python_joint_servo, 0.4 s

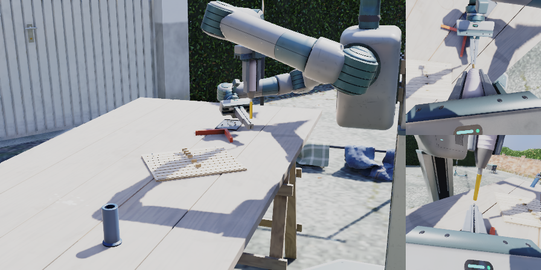R joints 55 45 -65 84 137 -94 84, 480 -170 66, -62 72 -31, 76 65 0, 2. L joints 108 -4 -93 94 -72 85 58, 472 -161 214, 0 0 -100, -62 -78 0, 35. Torso joints 610. Base. Camera -41 1696 618, 34 -89 -29, -94 -35 -2
right.servo_j([0.952, 0.781, -1.138, 1.464, 2.395, -1.646, 1.469])
right.gripper.move(0.002)
left.servo_j([1.890, -0.067, -1.625, 1.644, -1.265, 1.477, 1.016])
left.gripper.move(0.035)
torso.move(0.610)
base.move(0.000, 0.000, 0.000)

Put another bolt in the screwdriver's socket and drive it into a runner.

right.servo_j([0.954, 0.783, -1.136, 1.459, 2.397, -1.652, 1.466])
right.gripper.move(0.000)
left.servo_j([1.871, -0.069, -1.641, 1.652, -1.285, 1.461, 1.023])
left.gripper.move(0.000)
